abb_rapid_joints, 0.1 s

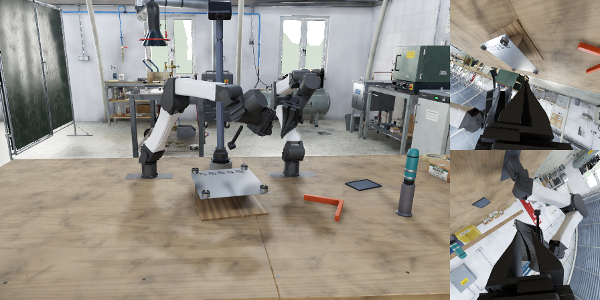R joints 51 33 61 52 19 -31, 231 160 226, -62 74 -27, -77 -51 37, 23. L joints -6 -48 122 71 53 -22, 205 224 206, 52 -56 -64, 56 79 -24, 1. Camera 1451 -45 502, -96 4 -27, 4 100 0
T_ROB_R: MoveAbsJ [51.3,32.8,60.7,51.9,19.2,-30.9], vmax, fine, tool0;
T_ROB_R: g_MoveTo 22.8;
T_ROB_L: MoveAbsJ [-5.8,-48.2,121.8,70.7,52.5,-22.3], vmax, fine, tool0;
T_ROB_L: g_MoveTo 1.5;

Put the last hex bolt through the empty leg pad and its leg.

T_ROB_R: MoveAbsJ [51.6,32.4,61.0,51.3,19.2,-30.6], vmax, fine, tool0;
T_ROB_L: MoveAbsJ [-1.9,-47.8,122.1,69.4,50.2,-23.3], vmax, fine, tool0;
T_ROB_L: g_MoveTo 0.0;
